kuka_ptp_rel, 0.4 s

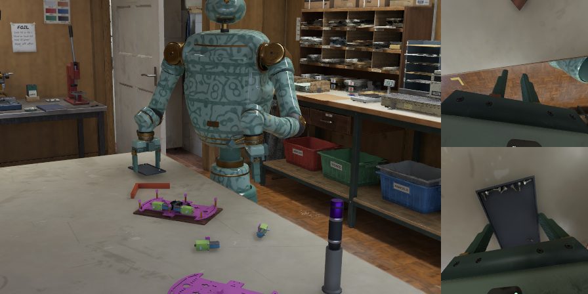R joints 10 23 -27 113 72 -132 12, 346 -204 32, -1 0 -100, -94 34 0, 96. L joints 32 28 -11 88 88 -147 16, 472 367 108, -6 6 -100, -79 -62 1, 28. Torso joints 365. Base. Camera 2063 1158 626, -84 -49 -23, -51 86 1

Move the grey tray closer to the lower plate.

R: PTP_REL {A1 1.29, A2 -9.09, A3 -5.27, A4 -1.74, A5 -4.01, A6 -5.29, A7 12.04}
R: GRIP(85.5)
L: PTP_REL {A1 0.03, A2 0.01, A3 -0.01, A4 0.00, A5 0.06, A6 -0.05, A7 0.06}
